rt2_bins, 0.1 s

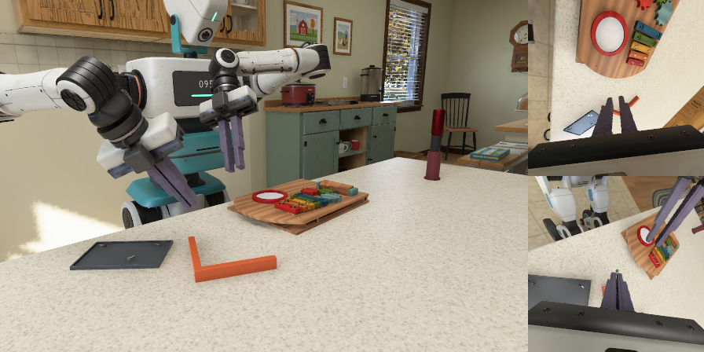R 476 -256 88, -10 59 -80, 65 65 40, 2. L 448 -126 130, 48 -27 -83, 82 48 32, 14. Base. Camera 1026 -543 283, -73 63 -25, 66 75 -2

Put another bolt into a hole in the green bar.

0 129 142 131 146 145 124 249 127 126 128 129 127 127 227 128 128 128
